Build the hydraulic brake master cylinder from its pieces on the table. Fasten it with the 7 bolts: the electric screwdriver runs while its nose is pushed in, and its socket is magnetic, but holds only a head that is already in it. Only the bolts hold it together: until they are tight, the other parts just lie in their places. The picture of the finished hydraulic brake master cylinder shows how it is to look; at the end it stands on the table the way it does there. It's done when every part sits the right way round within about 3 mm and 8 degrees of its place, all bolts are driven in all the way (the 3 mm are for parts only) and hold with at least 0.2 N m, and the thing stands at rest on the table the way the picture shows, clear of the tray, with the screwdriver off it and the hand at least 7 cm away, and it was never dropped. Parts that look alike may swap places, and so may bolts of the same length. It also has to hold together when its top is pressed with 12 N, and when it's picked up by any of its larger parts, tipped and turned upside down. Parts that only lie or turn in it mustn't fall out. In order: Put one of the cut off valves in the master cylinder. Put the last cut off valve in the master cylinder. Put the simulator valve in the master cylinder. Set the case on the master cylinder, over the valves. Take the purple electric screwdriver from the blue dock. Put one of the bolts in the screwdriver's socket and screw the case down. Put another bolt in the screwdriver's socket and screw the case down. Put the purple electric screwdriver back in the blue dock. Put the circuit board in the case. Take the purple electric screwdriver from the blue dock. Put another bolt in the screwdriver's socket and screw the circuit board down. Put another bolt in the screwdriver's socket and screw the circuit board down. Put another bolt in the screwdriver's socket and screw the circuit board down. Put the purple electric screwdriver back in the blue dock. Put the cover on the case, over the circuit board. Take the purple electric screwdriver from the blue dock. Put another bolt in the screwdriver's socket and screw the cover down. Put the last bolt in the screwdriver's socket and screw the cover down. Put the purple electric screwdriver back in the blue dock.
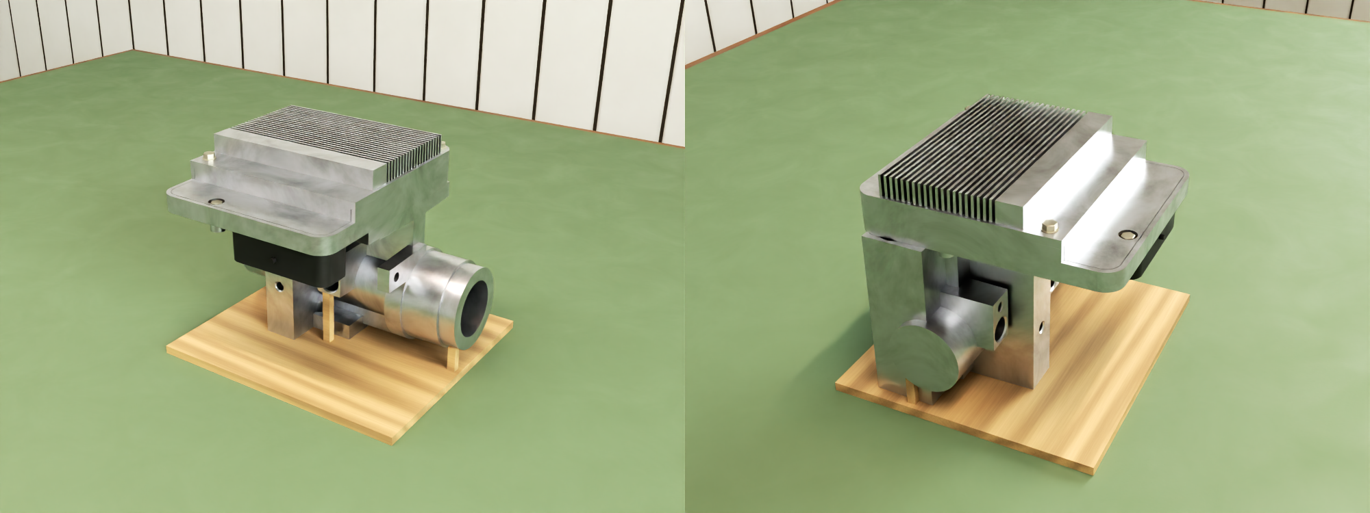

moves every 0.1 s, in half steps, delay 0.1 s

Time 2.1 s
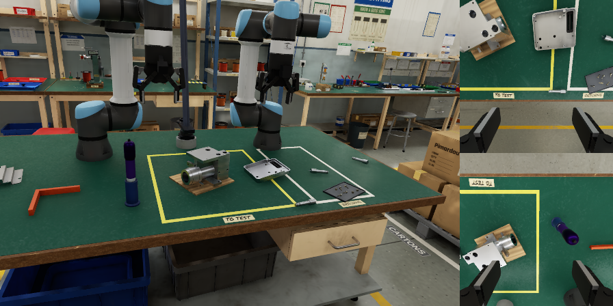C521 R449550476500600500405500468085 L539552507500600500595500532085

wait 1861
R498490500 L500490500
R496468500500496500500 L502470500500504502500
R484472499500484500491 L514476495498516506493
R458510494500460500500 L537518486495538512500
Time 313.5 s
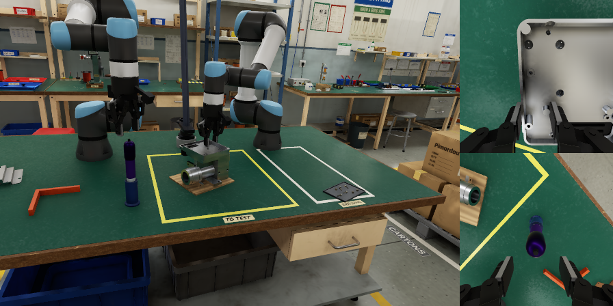C521 R426572473500600500455500411058 L485602540499600501427499432034

hold
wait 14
L500500500500502500500
hold
hold
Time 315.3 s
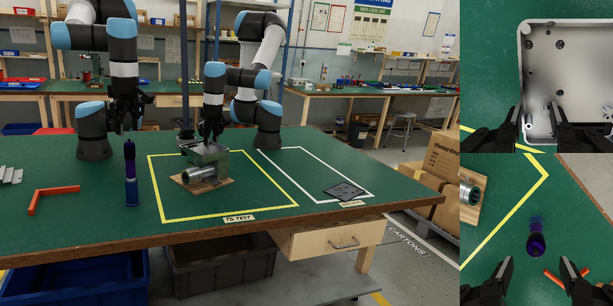C521 R426572473500600500455500411058 L485602540499600501426500432034

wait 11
L498500500498498500500
hold
L498500500500498500500
hold
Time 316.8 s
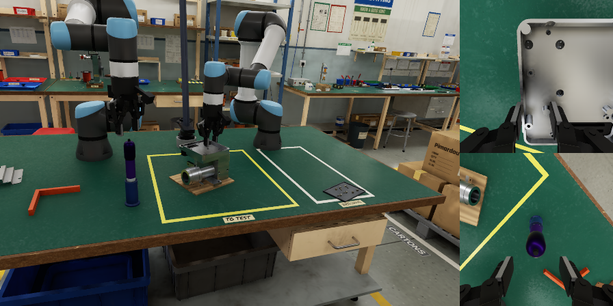C521 R426572473500600500455500411058 L485602540499600500427500432034

hold
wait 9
L500502500500500500515
L500502500500500500508
hold
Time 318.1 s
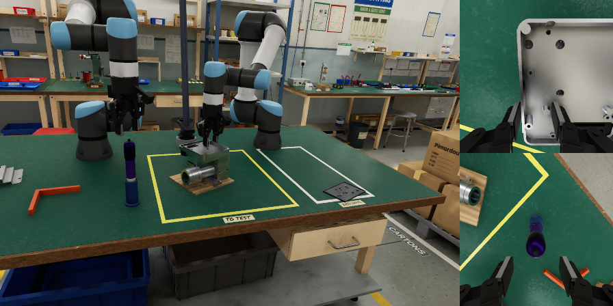C521 R426572473500600500455500411058 L485602540499600501427500431048

hold
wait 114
R500500500500500500503
R500514500 L500494500
R500532500500500500494 L500484500
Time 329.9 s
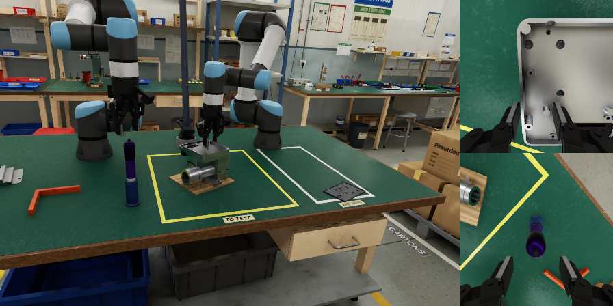C521 R426572473500600500455500411059 L485602540499600501427500431042

R502546500 L500474502
R502550500500500500494 L500468502
R502552500 L500468502
R502552500 L502472502
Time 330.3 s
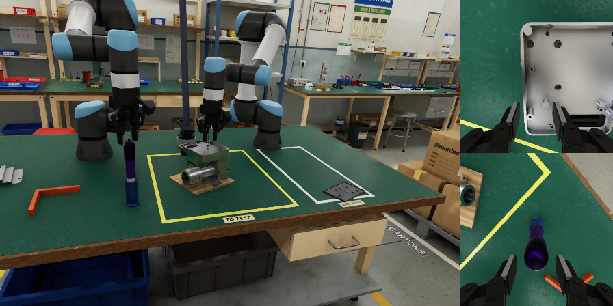C521 R426581473500600500455500411051 L485597541499600500427499431042

R502546500 L500476500
R500542502 L500480498
R500528500 L500488498
R500510500498500500503
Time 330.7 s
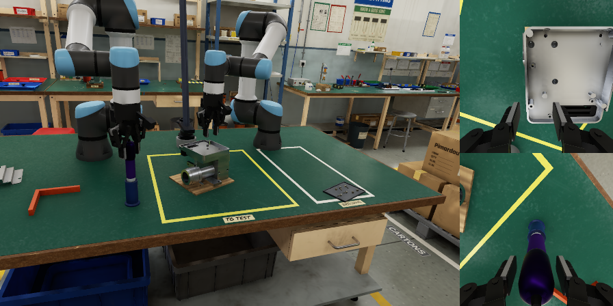C521 R426591473500600501455501411050 L485591541499600500427499431042

hold
R500500500500500500494
hold
R500500500
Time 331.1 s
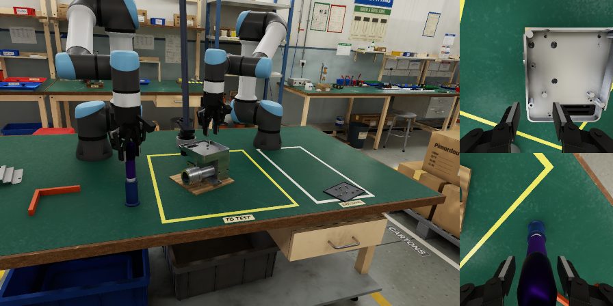C521 R426593473500600500455500411049 L485591541499600501427500431042

hold
hold
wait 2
R500500500500500500460
R500500500500500500460
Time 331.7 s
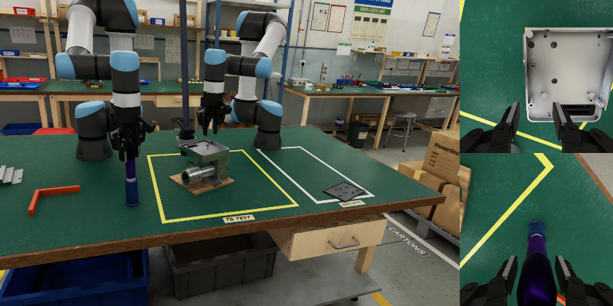C521 R426593473500600500455500411048 L485591541499600501427500431042

R500500500500500500460
R500500500500500500490
R500500500500500500490
R500500500500500500490
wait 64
R500498500 L500498500
R500478500 L504478500500498500500
R500452498 L512458497500494500503
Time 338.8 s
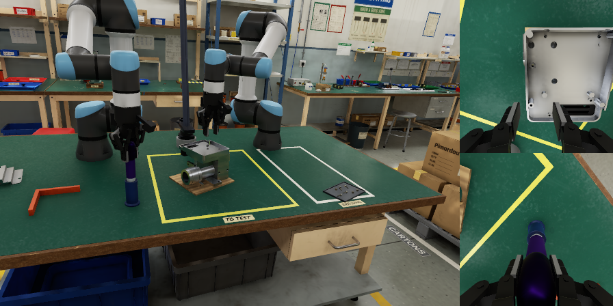C521 R426593473500600500455500411034 L485591541499600501427500431042

R500422498 L544468492500474498503
R498408500 L579492488502452498492
R498400500 L597512487502442500500
R498398500 L601520487500438500490
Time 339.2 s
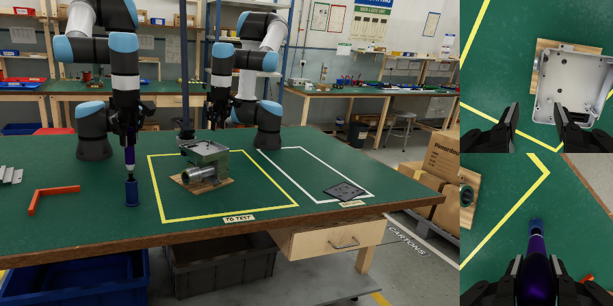C521 R426578473500600500455500411034 L495585539499600501442500419045

R500398500 L599524487500438498500
R500404502 L599524487500440496500
R502422500 L599524485500442496500
R502442498 L599526483500440498495
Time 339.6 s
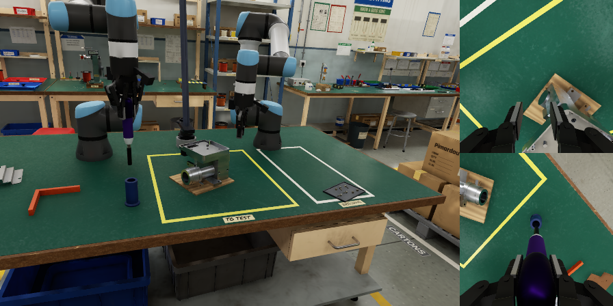C521 R426557473500600500455500411034 L516590536498600501485500401035

R500472498 L595528485500440498500
R500488500 L597526483500440496500
L599528485502440498500
L597530487500440498495
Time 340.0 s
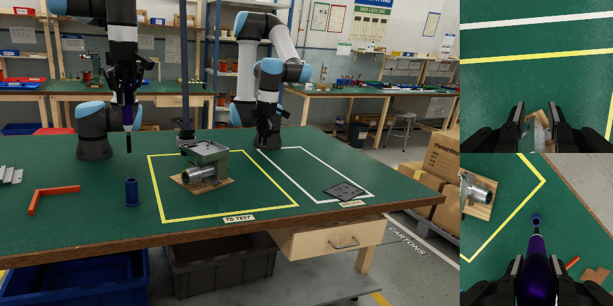C521 R426549473500600500455500411034 L538596533499600501530501405030

L599528489500440496500
L601526487500440496500
L599526487500442498500
L597528487500442498496
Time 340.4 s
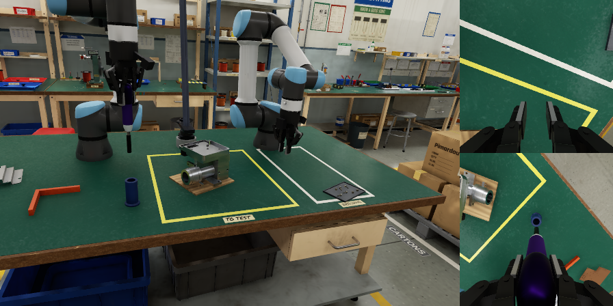C521 R426549473500600500455500411034 L560601530499600501569501428025

L597528485500440498500
L601528485500440498497
L595524485500442496500
L597526483500442496500
